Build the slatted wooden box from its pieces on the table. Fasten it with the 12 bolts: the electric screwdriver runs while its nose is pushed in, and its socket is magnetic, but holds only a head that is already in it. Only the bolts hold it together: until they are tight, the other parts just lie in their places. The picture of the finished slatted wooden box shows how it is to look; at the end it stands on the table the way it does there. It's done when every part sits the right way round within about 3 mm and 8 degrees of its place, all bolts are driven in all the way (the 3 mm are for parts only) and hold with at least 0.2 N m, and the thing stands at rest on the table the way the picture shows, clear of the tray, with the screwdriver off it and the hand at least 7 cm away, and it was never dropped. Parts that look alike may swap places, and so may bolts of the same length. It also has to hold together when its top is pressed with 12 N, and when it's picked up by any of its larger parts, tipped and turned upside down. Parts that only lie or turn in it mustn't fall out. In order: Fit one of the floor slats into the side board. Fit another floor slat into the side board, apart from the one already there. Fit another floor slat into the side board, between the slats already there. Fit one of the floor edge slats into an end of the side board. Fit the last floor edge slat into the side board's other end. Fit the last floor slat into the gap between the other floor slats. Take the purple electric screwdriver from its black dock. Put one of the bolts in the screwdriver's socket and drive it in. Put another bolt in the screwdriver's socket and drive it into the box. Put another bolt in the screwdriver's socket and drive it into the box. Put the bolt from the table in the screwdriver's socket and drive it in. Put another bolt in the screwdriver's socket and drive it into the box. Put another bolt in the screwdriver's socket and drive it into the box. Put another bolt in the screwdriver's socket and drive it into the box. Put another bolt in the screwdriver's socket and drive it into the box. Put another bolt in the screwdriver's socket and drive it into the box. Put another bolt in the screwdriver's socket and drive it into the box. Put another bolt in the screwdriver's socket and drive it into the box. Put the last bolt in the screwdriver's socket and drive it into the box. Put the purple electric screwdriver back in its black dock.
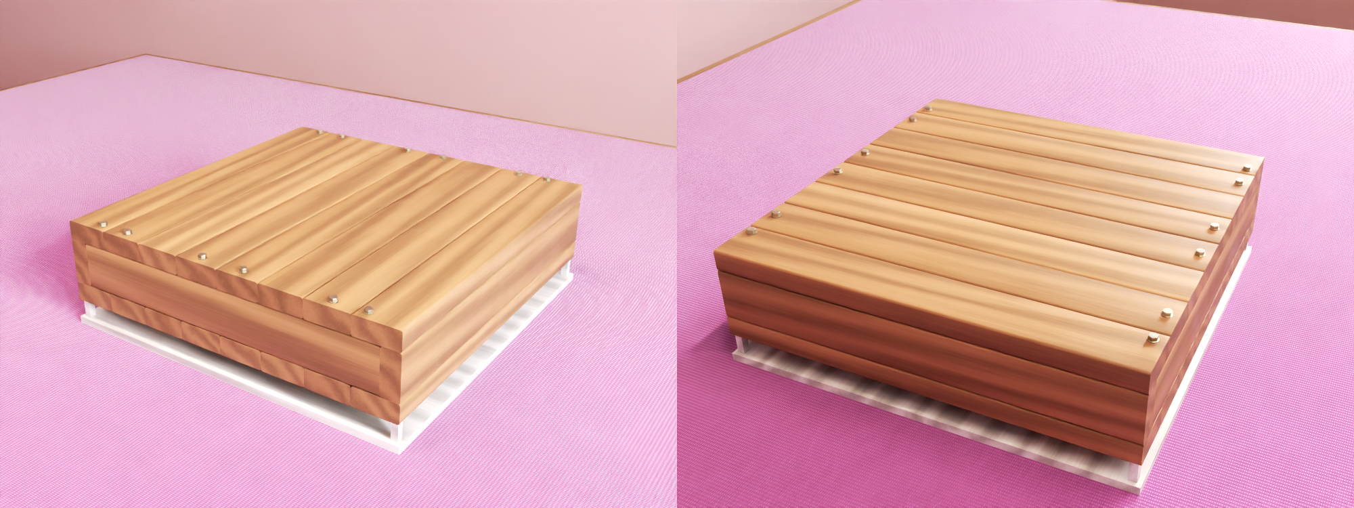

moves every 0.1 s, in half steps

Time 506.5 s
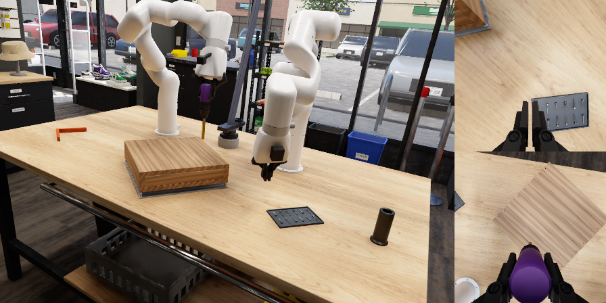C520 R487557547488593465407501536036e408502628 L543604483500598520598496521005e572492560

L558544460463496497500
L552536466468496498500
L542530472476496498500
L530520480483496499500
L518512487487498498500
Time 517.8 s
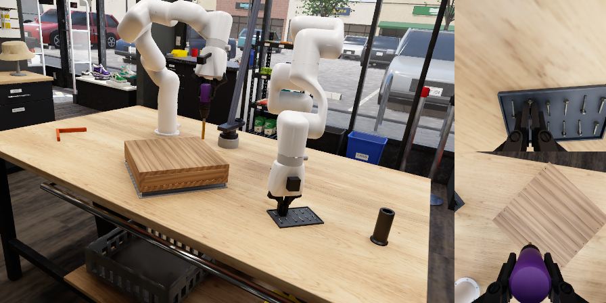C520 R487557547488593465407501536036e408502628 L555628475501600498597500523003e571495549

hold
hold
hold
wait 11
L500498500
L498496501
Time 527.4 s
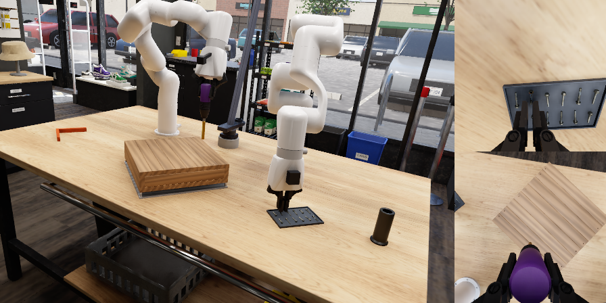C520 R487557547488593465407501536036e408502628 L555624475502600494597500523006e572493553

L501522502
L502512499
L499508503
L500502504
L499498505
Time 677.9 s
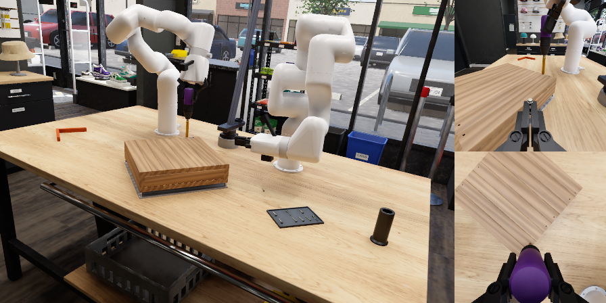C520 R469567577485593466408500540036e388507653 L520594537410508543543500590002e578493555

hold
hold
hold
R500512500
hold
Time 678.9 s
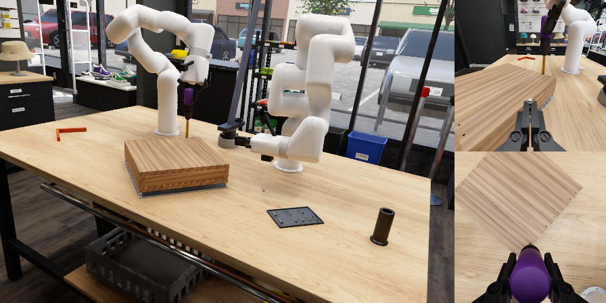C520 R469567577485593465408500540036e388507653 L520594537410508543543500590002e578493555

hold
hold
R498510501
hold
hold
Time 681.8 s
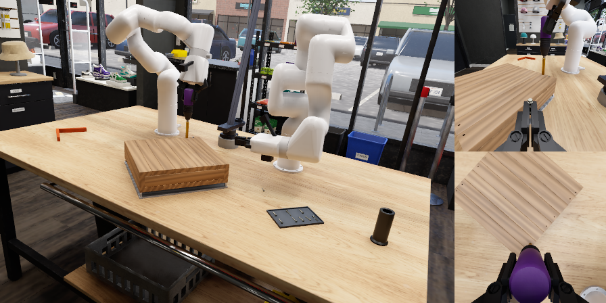C520 R469567577486593466408501540036e387507653 L520594537410508543543500590002e578493555

R500492500
R500478500
R499458498500498500500e498502497
R501430495
R505422492501496502500
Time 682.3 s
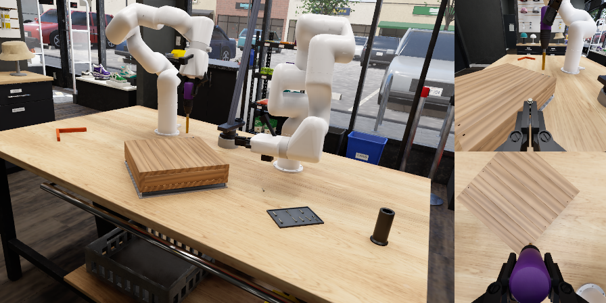C520 R469560576486593466408501539036e387508653 L520594537410508543543500590002e578493555

R514414492500496500500e517486490
R519414489500496500500
R523412484500494500500
R529414478500494500500
R536418471500494500500e551470480
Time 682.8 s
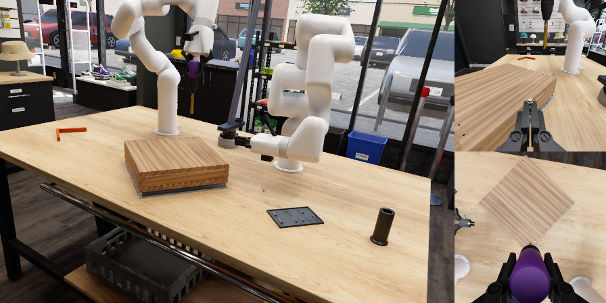C520 R474538573488593465406501535036e395502650 L520594537410508543543500590002e578493555

R544428464500494500500
R551436460498494501500
R555446455498494501500
R559458455498494501500
R563470450499494498500e582478488
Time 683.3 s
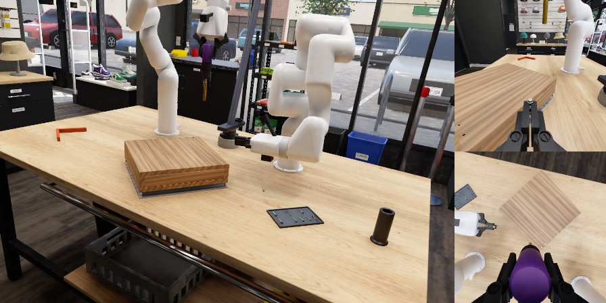C520 R487523562489593465405500530036e414494646 L520594537410508543543500590002e578493555

R568488450499494498500
R570502446499494498500
R573516451497494499500
R568528447497494499500
R559542450497494499500
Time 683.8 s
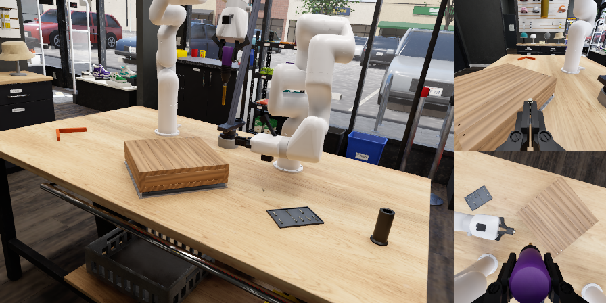C520 R504523551491593465403500525036e442491648 L520594537410508543543500590002e578493555

R547552450497494499500
R540560457499496498500
R533560466499496498500
R523554477499496498500
R512540481e519506500
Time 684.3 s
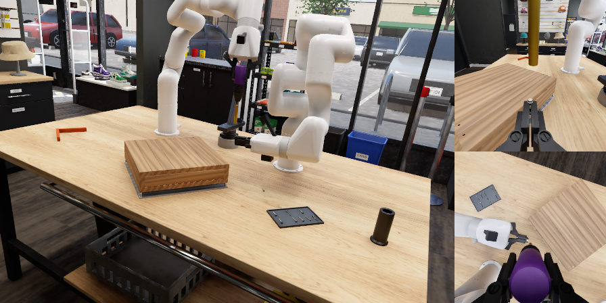C520 R516539540493593463402500520036e460495649 L520594537410508543543500590002e578493555

R507528489
R506514494500498500500
hold
R499502498500500500500
hold
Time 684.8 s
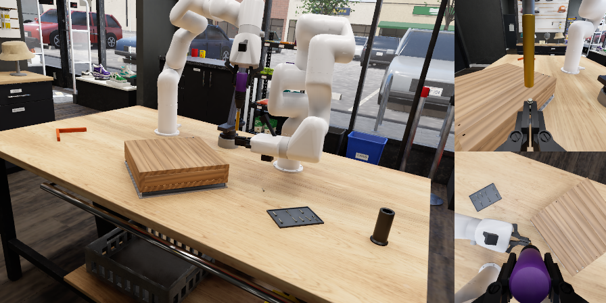C520 R518543538494593463402501519036e462496648 L520594537410508543543500590002e578493555

hold
hold
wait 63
R501504502
R504510502
R504516502
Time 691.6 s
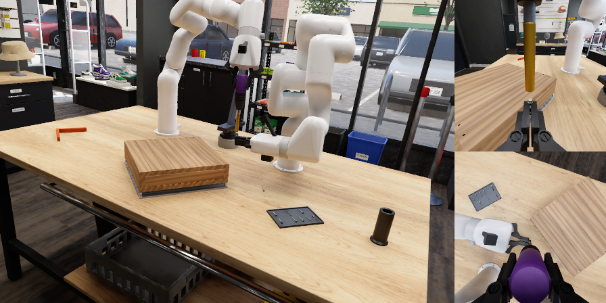C520 R518545539494593463402501519036e462496649 L520594537410508543543500590002e578493555

R503518501
R500518500
R500510500
R501506502
R498506504
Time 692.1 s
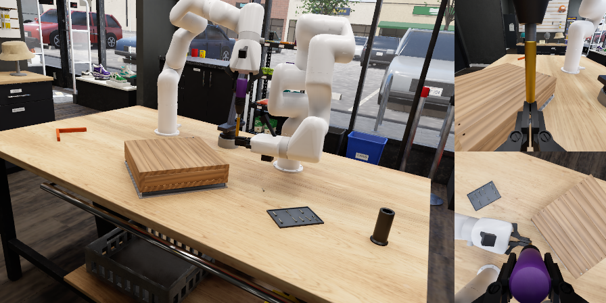C520 R518548539494593463402501519036e462496649 L520594537410509543543500590002e578493555

R498506501
hold
R500506500
hold
R501508502
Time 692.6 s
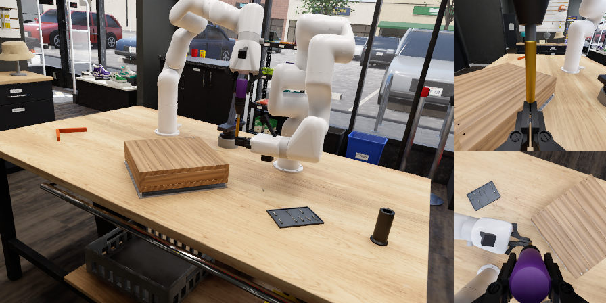C520 R518548539494593463402501519036e462496649 L520594537410509543543500590002e578493555

R500508500
R500510500
hold
R503510501
R503510501
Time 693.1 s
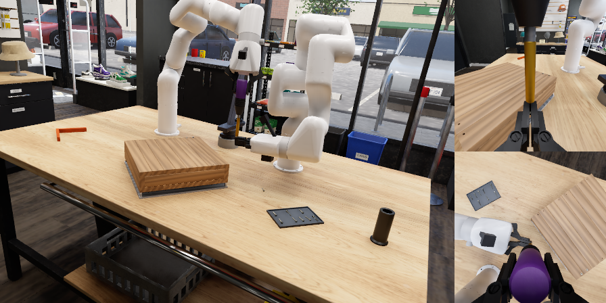C520 R518549539493593463402501519036e462496649 L520594537410509543543500590002e578493555

R501512502
hold
R499506503
R501498502
R501498502
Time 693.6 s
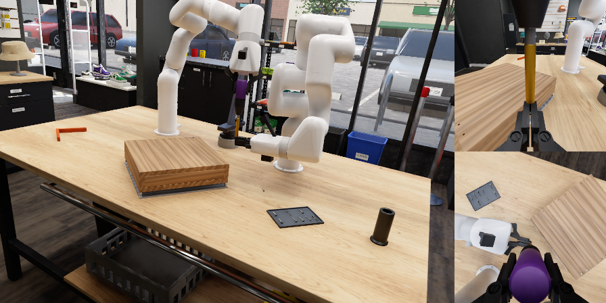C520 R518549539493593463402501519036e462496649 L520594537410509543543500590002e578493555

R503498501
hold
hold
R501500502
hold
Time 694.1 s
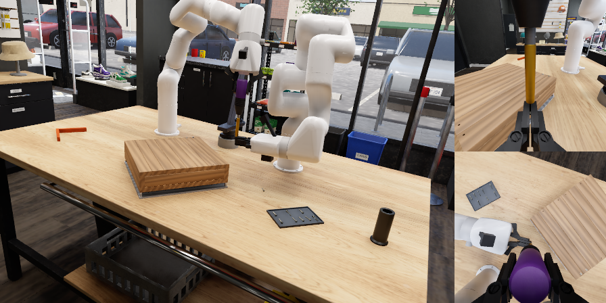C520 R518549539493593463402500519036e462496649 L520594537410508543543500590002e578493555

hold
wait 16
L500500500500500500514
L500500500500500500504
hold
hold
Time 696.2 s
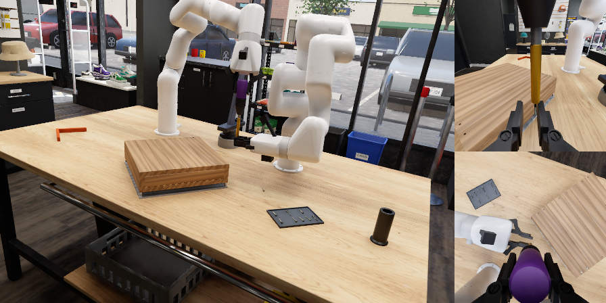C520 R519549539494593464402501519036e462496649 L520594537410509543543500590019e578493555

hold
hold
hold
Le512500500
hold
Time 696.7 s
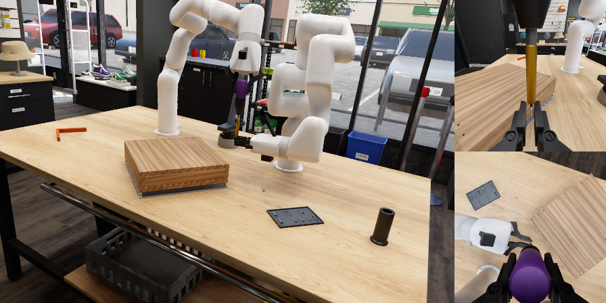C520 R518549539493593463402501519036e462496649 L520594537410509543543500590010e579493555

hold
R500496500 L502498499e510500501
R500494500 L507498496
R495488503 L514496492498500501500
R489478505502502499500 L521498488492500502500
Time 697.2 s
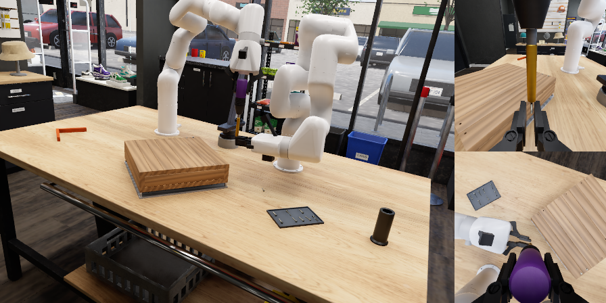C520 R518549539494593463402501519036e461496649 L521594536410508543543500590010e581493555

R476470507500506500500e481492507 L525500487485502502500
R463468516500508500500 L528502485473504502500
R447470525500510500500 L526504484463508504500
R431468528500514500500 L523506488452510506500
R420478534503514501500 L518508491445512505500
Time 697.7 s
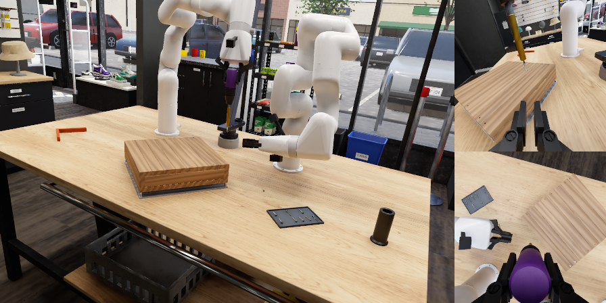C520 R507540544491593464404501527036e446492649 L528594533412517544547526584010e580492558

R413488539503514501500 L514508492440514506500
R410498541503516501500 L510508494439518507500
R409502543500516500500e381520488 L512508493436520506500
R413506546500516500500 L512510493439522507500
R409512546501516502500 L509510492439524507500e469498538
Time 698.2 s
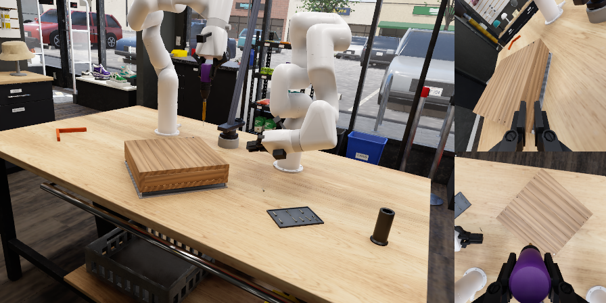C520 R484540554487593465408502540036e413495645 L532597531417536543555568549010e574490569

R410518545501516502500 L508512493442526505500
R412524544501516502500e422532529 L508512493442528505500
R416530542500516500500 L509512495444530504500
R422538538501514502500 L509512492444532504500
R434542531501512502500 L509512492445534505500
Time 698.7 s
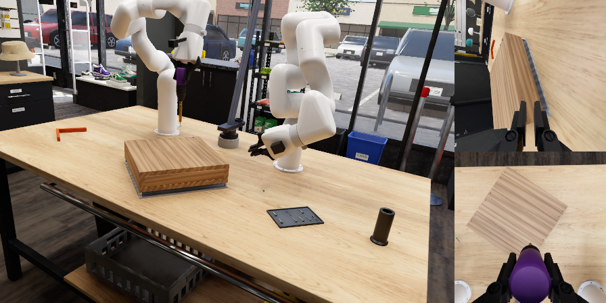C520 R463546563483593467414502551036e393503653 L534599529425552540557582499010e568491578

R450542526501510502500e462528526 L509512495447536504500
R461536521500510500500 L510510494448538503500
R474532516 L509510492447542502500
R488522507500504500500 L509510492450542502500
R493514504 L508512490452544501500
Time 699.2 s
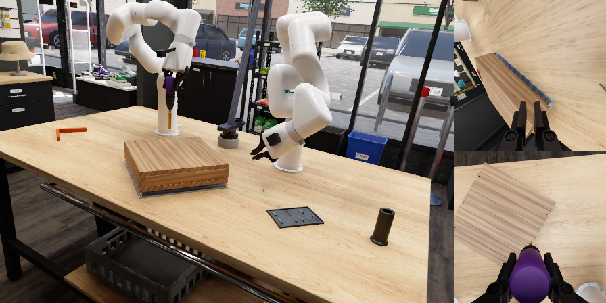C520 R452557569480593469418501558036e386508658 L536603527437569536540568439010e565492587

R497504499 L508514490453546500500
R500500500 L508512493455548499500e489508528
L508512493458548500500
L508512490460548499500
L508512490461552498500
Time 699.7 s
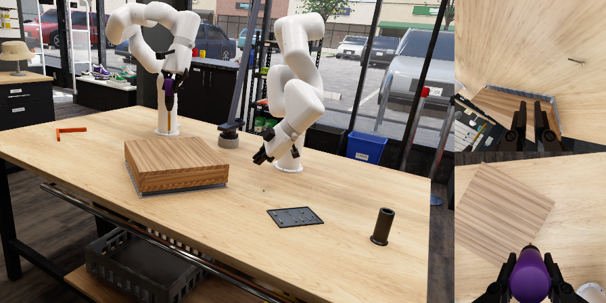C520 R452558569479593469419501558036e386508658 L539606525451582530505537407010e563494593

L508512493463554497500
L508512493465554496500
L509510495466556495500e496508524
L509510492469556495503
L508510490471558494500
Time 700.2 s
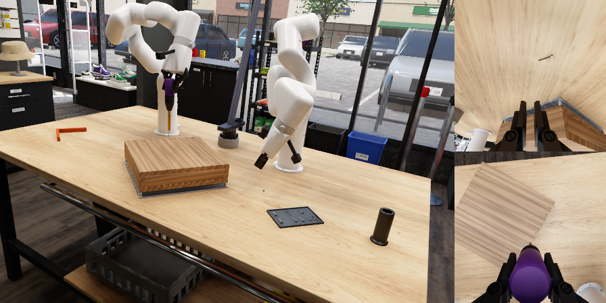C520 R452558569479593469419501558036e386508658 L541609523467592523458508410010e563495598

L509510492473558493500
L509510492474558492495
L509512492476560491500e502502508
L508512490479562489500
L508510490481560488500
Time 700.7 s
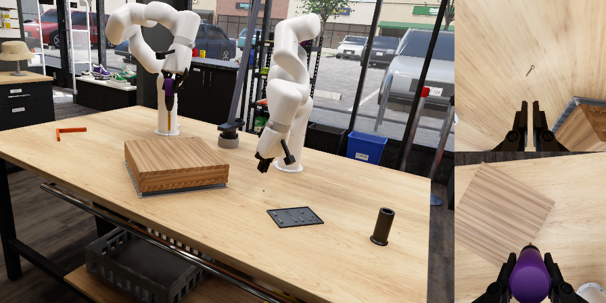C520 R452558569479593469419501558036e386508658 L543612520482597516420496440006e565495600

L508510490484558489500
L508508493487550489500
L506508494489542490500e498502504
L504504495491532494500
L502502496495520496500
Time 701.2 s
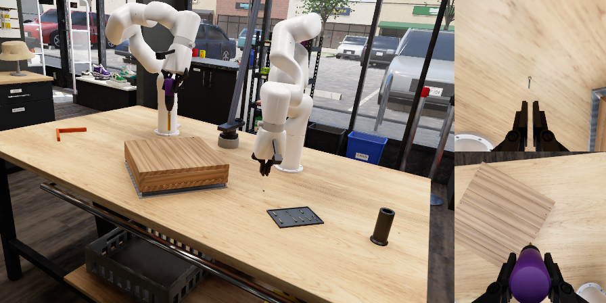C520 R452558569479593469419501558036e386508658 L545614518497600509402499482006e566495600

L501502497498510497500
L499500498499504498500
hold
hold
hold
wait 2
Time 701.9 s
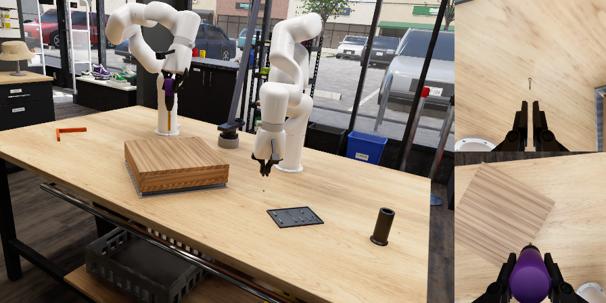C520 R452558569479593469419501558036e386508658 L545614518500600507401500489006e566495600

hold
hold
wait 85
L500502500
R502502499 L500510500
R502506499 L498522501
